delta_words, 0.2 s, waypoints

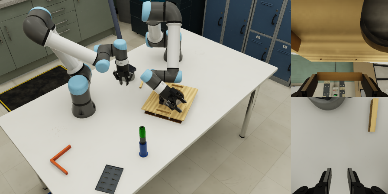R -172 1100 1440, 0 100 0, 98 0 -21, 30. L 181 1115 1214, 74 58 -34, 41 1 91, 77. Camera 1202, -2 65 76, 100 3 0

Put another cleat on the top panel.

R right 0 L right 1 down 15 near 1 tipaway 1 close 11
